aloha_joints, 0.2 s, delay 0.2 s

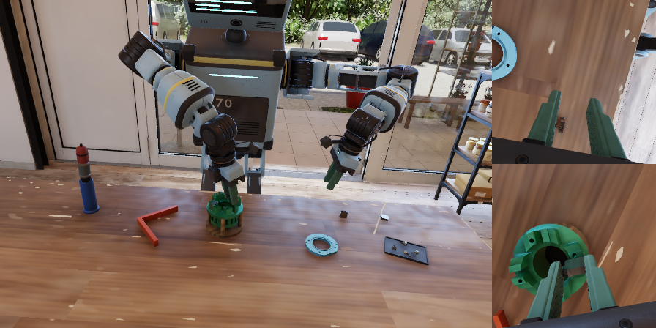R joints 132 1 -129 77 -46 54 108, 508 26 128, -13 18 -98, 82 58 0, 24. L joints 128 72 -116 115 104 -70 130, 405 324 138, -10 -27 -96, -99 -2 11, 29. Torso joints 424. Base. Camera 1282 64 609, -90 0 -44, -3 100 5
[2.226, 1.256, -2.022, 2.012, 1.818, -1.223, 2.270, 0.27, 2.305, 0.018, -2.258, 1.344, -0.806, 0.947, 1.888, 0.22, 0.424, 0.000, 0.000, 0.000]

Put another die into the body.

[2.136, 1.341, -2.087, 2.035, 1.471, -1.209, 2.272, 0.24, 2.256, 0.025, -2.237, 1.326, -0.848, 0.950, 1.899, 0.01, 0.431, 0.000, 0.000, 0.000]
